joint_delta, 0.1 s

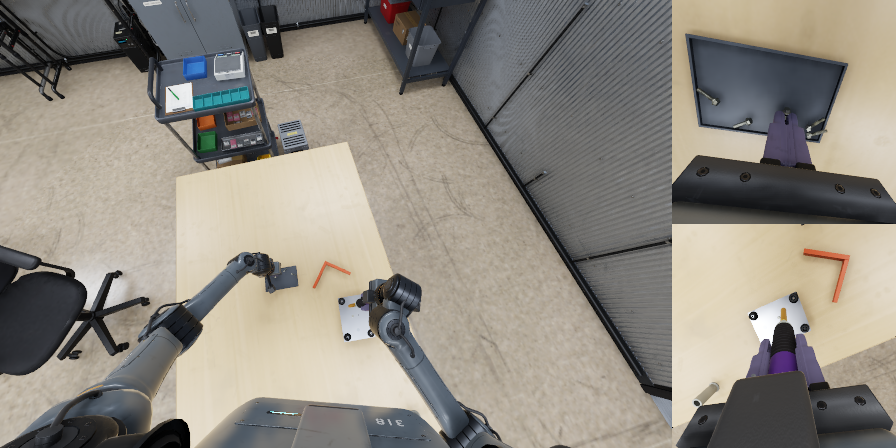R joints -15 11 -37 123 61 -107 -111, 249 -89 309, -9 28 -96, 100 1 -9, 29. L joints 16 25 -47 48 -36 -35 80, 358 295 15, 0 0 -100, -22 98 0, 2. Torso joints 708. Base. Camera 216 4 1055, 36 2 -93, 7 -100 0

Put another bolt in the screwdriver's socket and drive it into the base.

R501503499503499497504471 L492510505527493490510498 B500500500
